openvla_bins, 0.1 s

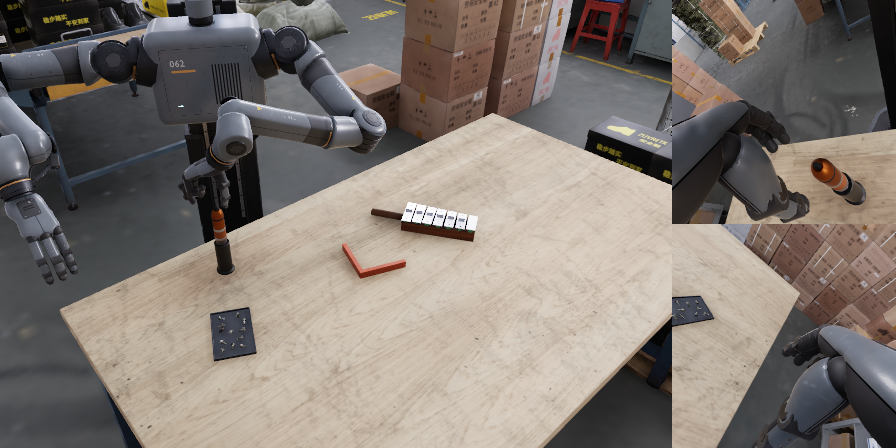R -569 66 1153, 1 81 59, 63 45 -63, 96, tips 17 -13 122, 29 106 123, 6 107 125, -18 107 121. L -304 -60 1352, 1 80 59, 94 20 -28, 63, tips 17 -7 123, 27 -86 125, 6 -86 124, -13 -40 66. Base. Camera 991, -1 -81 -59

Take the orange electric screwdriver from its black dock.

128 128 128 128 128 128 255 128 128 128 128 128 128 128 128 128 128 128 128 129 128 131 128 128 128 158 128 126 128 128 130 128 128 129 128 128 128 128 128 128 128
